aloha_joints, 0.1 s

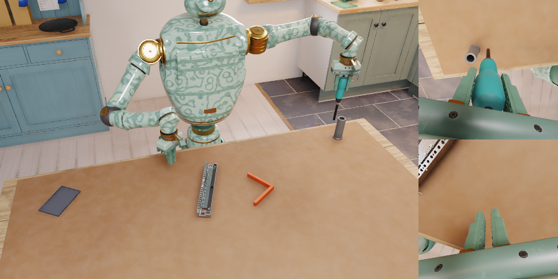R joints 35 43 -42 121 103 -135 64, 380 -227 117, 1 0 -100, 64 -77 0, 11. L joints 80 103 -68 107 135 -116 23, 311 558 304, 0 0 -100, -35 -94 0, 37. Torso joints 343. Base. Camera 1580 -364 1108, -78 19 -60, 25 97 -1
[1.402, 1.799, -1.185, 1.861, 2.350, -2.031, 0.406, 0.33, 0.606, 0.754, -0.739, 2.116, 1.795, -2.355, 1.120, 0.10, 0.343, 0.000, 0.000, 0.000]

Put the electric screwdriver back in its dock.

[1.435, 1.821, -1.212, 1.735, 2.342, -2.039, 0.263, 0.25, 0.615, 0.759, -0.742, 2.122, 1.807, -2.360, 1.130, 0.10, 0.340, 0.000, 0.000, 0.000]
